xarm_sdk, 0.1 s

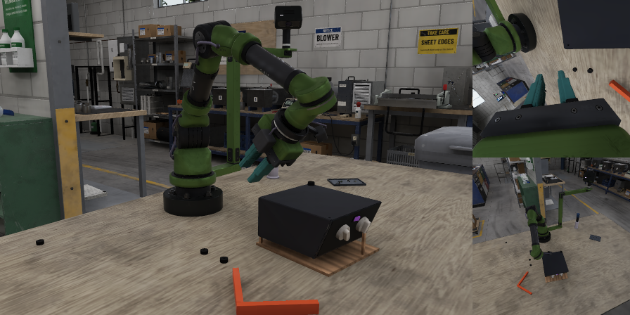R 312 -137 182, -69 7 -72, 70 -17 -69, 28. Camera 821 -805 378, -62 76 -20, 77 64 0
arm.set_servo_cartesian([312.5, -136.5, 182.2, -136.2, 4.0, 80.3])
arm.set_gripper_position(255)

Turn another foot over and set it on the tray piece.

arm.set_servo_cartesian([311.6, -145.3, 172.4, -135.5, 10.8, 74.1])
